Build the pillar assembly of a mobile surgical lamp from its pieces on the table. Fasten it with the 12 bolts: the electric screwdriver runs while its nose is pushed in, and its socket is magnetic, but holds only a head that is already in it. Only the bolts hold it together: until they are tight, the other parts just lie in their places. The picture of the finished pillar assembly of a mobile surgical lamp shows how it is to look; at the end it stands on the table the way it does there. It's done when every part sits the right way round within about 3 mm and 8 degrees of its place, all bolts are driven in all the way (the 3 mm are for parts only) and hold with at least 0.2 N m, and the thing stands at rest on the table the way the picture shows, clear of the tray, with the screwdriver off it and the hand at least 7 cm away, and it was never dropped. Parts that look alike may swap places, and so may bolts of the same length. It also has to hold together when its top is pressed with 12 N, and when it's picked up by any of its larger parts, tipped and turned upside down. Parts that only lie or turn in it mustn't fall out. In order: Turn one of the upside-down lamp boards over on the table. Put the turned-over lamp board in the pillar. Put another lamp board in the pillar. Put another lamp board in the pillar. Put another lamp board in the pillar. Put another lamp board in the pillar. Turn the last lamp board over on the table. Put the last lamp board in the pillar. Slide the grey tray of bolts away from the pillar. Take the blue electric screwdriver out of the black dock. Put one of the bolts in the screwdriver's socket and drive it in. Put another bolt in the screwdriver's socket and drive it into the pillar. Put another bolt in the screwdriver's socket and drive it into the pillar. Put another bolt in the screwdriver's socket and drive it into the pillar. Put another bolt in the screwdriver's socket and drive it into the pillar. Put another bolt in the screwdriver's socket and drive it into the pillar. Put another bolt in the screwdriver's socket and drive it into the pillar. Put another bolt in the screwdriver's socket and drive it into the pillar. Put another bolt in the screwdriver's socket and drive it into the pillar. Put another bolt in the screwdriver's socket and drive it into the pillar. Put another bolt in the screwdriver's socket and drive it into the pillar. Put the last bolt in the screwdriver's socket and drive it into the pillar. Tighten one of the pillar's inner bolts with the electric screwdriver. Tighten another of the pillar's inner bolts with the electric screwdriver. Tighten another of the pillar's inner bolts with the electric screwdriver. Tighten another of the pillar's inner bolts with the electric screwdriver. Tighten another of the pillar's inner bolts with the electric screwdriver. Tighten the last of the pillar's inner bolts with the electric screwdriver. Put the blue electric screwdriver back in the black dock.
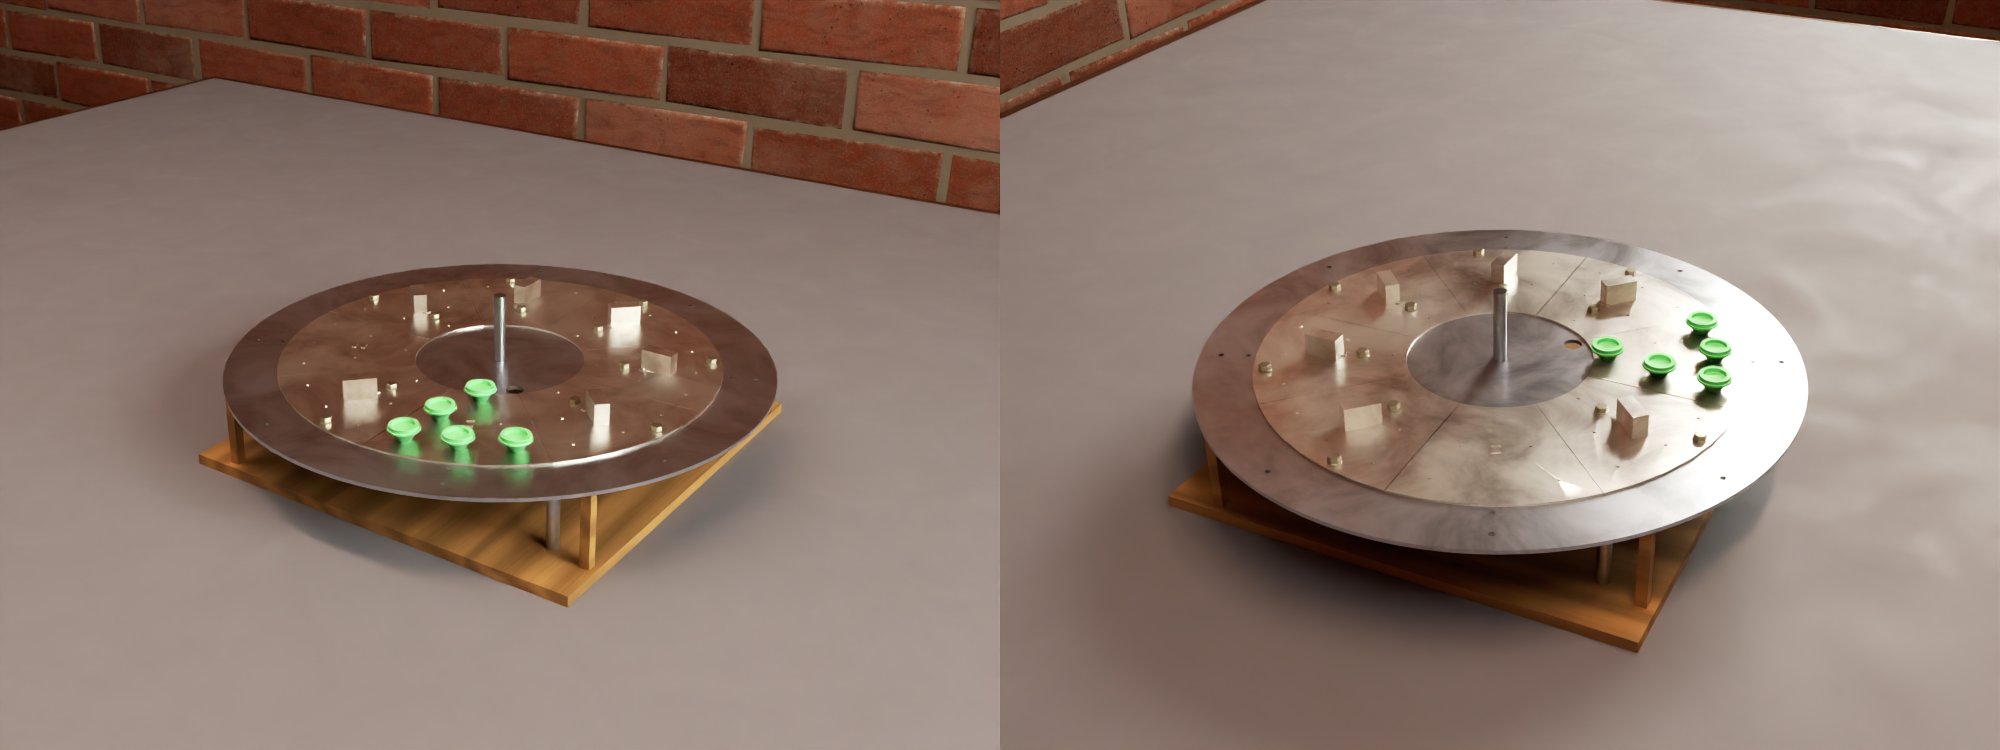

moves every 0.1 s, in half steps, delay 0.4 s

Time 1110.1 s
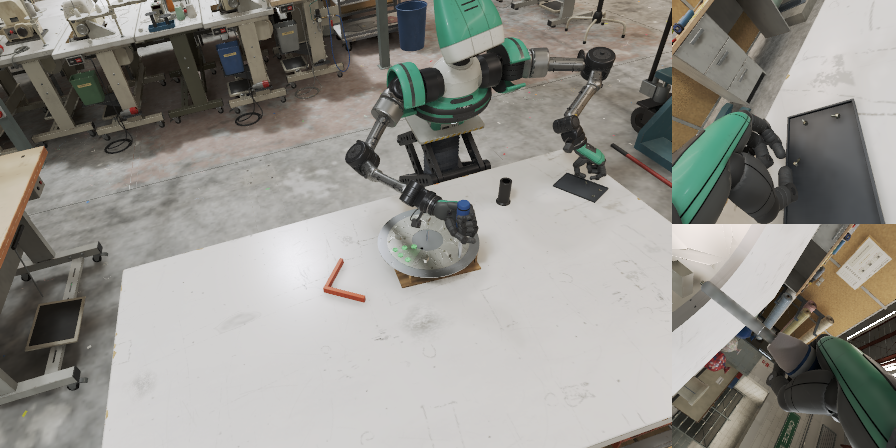C541 R562721474519508402597513520000t535564603i520537569m505536569r491532564l478530562e493725590 L686763580500600500408500539003t517466606i518440608m506457574r490460566l479461560e710696659

hold
R500502500
R502506499m500507488
R502512499
R502514499 L500500500
R500514500
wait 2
R500510500
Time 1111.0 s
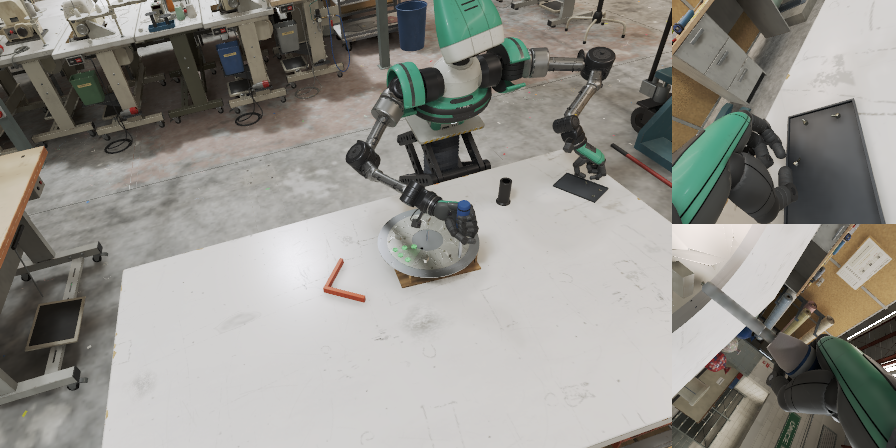C541 R562722474519509402597513520000t535564603i520537569m506536569r491531564l478530562e493725590 L686763580500600500408500539003t517466606i518440608m506457574r490460566l479461560e710695659

Ri501507487
R500510500
hold
hold
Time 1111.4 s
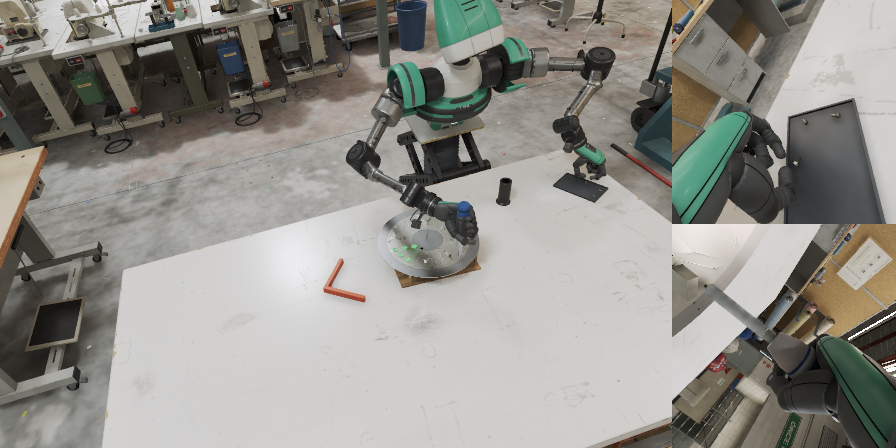C541 R562722474519509402597514520000t535564603i520537569m506536569r491531564l478530562e494725590 L686763581500600500408500539003t517466606i518440608m506457574r490460566l479461560e710696659

R500510500
Rm500507488
R500512500
hold
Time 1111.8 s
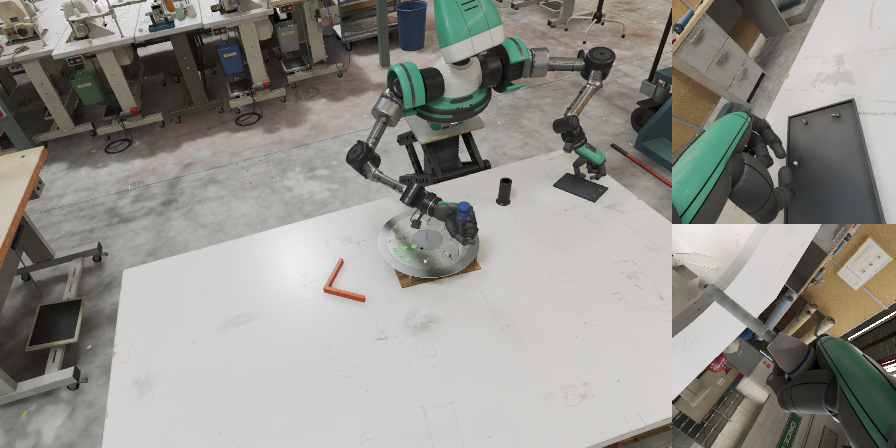C541 R562723474519509402597513520000t535564603i520537569m506536569r491532564l478530562e494725590 L686763581500600500408500539003t517466606i518440608m506457574r490460566l479461560e710696659

hold
hold
hold
hold
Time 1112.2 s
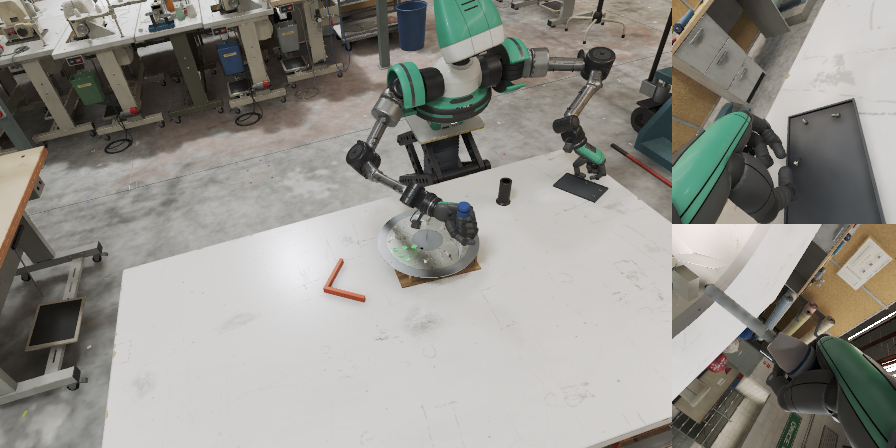C541 R562723474519509402597513520000t535564603i520537569m505536569r491532564l478530562e494725590 L686763581500600500408500539003t517466606i518440608m506457574r490460566l479461560e710696659

hold
R500512500i502507487
hold
hold
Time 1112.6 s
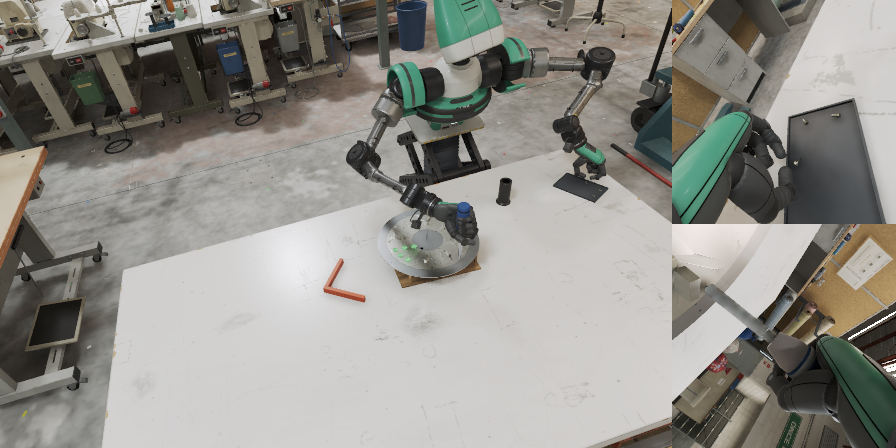C541 R562723474519510402597513520000t535564603i520537569m505536569r491532564l478530562e494725590 L686763581500600500408500539003t517466606i518440608m506457574r490460566l479461560e710696659

hold
hold
hold
hold
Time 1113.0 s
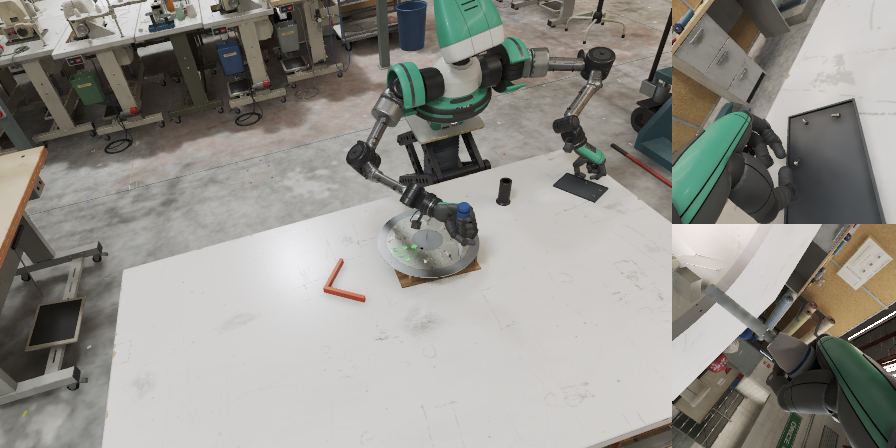C541 R562723474519509402597513520000t535564603i520537569m505536569r491531564l478530562e494725590 L686763581500600500408500539003t517466606i518440608m506457574r490460566l479461560e710696659

Ri501507487
hold
hold
hold
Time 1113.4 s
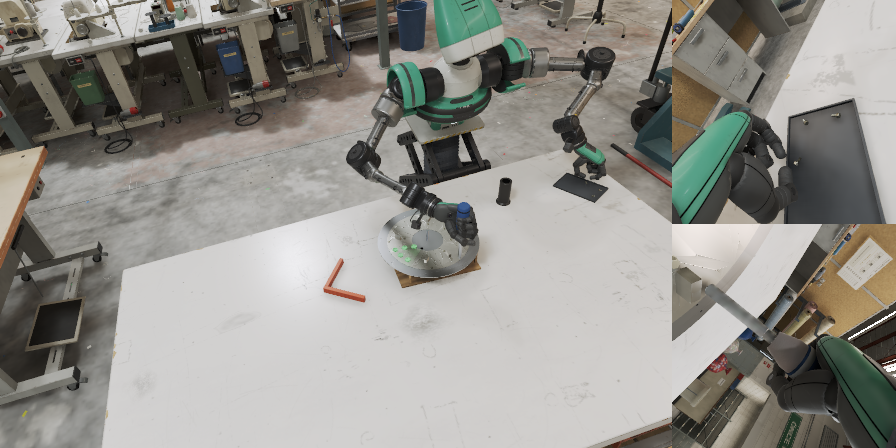C541 R562723474519510402597513520000t535564603i520537569m505536569r491531564l478530562e494725590 L686763581500600500408500539003t517466606i518440608m506457574r490460566l479461560e710696659

hold
hold
hold
hold
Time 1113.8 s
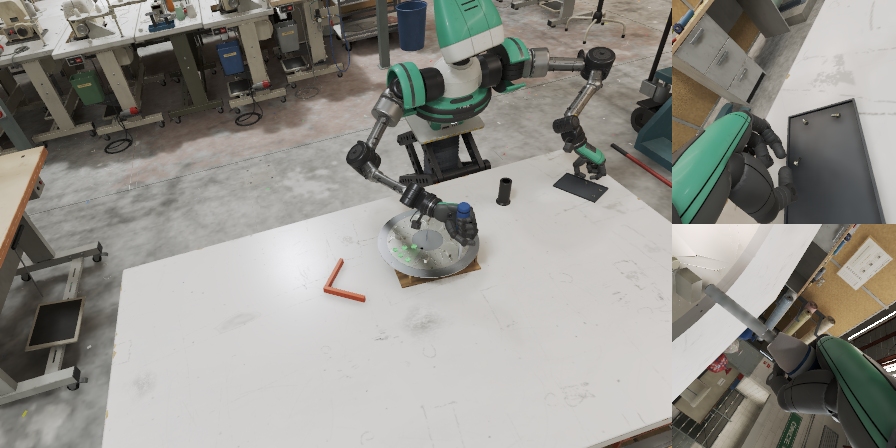C541 R562723474519509402597513520000t535564603i520537569m505536569r491532564l478530562e494726590 L686763581500600500408500539003t517466606i518440608m506457574r490460566l479461560e710696659

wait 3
R504508502497500505500
R518502506496500517500
R530498509493500529500i501507487e493470488
R536504509493500532500
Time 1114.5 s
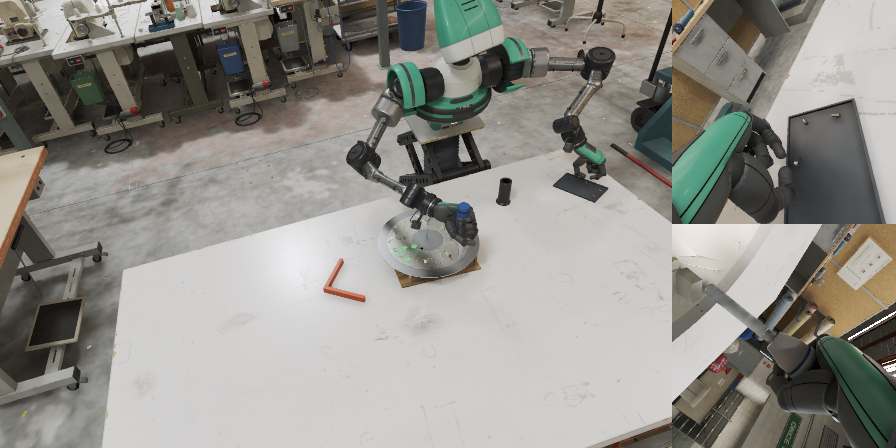C541 R562723474519510402597513520000t535564603i520537569m505536569r491532564l478530562e494726590 L686763581500600500408500539003t517466606i518440608m506457574r490460566l479461560e710696659

R529506507493500529500
R519504505495500519500r500510491
R508502504498500510500
R503498503
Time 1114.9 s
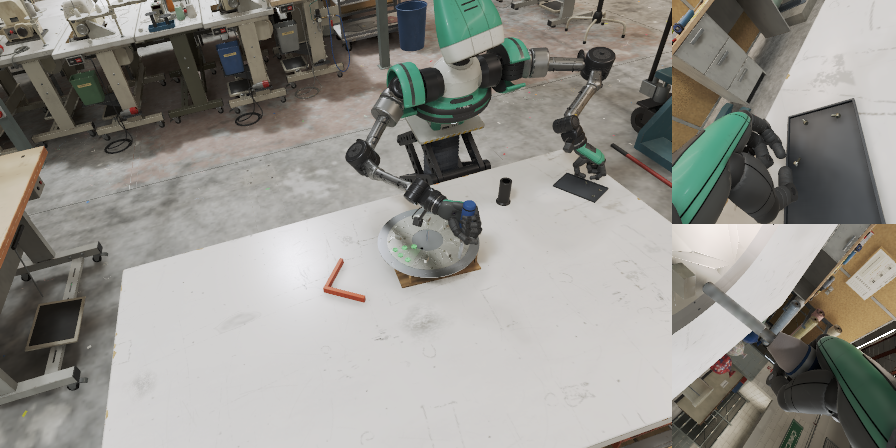C541 R565723475518509402595525519000t535564603i520537569m505536569r491532564l478530562e493722588 L686763580500600500408500539003t517466606i518440608m506457574r490460566l479461560e710696659

R494492499502500496500r499510491
R482480497503500482500
R469470494505500472500
R464464494507502468500l501510487
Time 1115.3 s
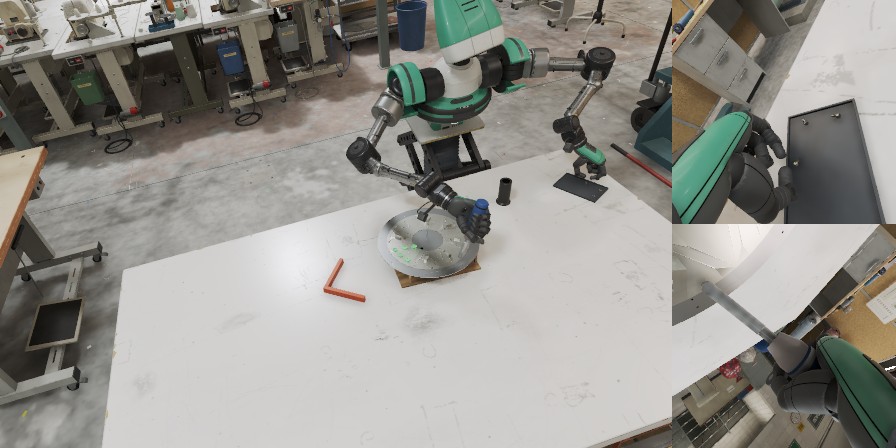C541 R570723476516508402590540518000t535564603i520537569m505536569r491532564l478530562e494720586 L686763580500600500408500539003t517466606i518440608m506457574r490460566l479461560e710696659

R469470494505502472500i500507487
R485484497503500485500
Rr498510491
hold
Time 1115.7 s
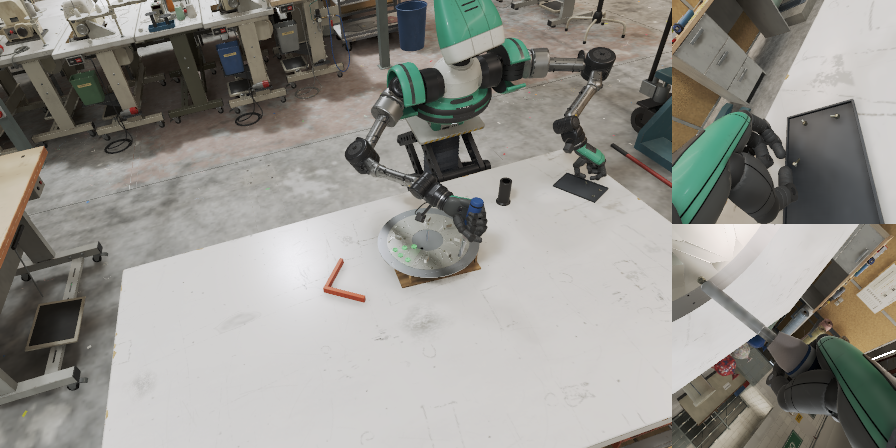C541 R566720475518508402594529519000t535564603i520537569m506536569r491532564l478530562e493720587 L686763580500600500408499539003t517466606i518440608m506457574r490460566l479461560e710696659

Rm499507488
Rl500509487
hold
hold
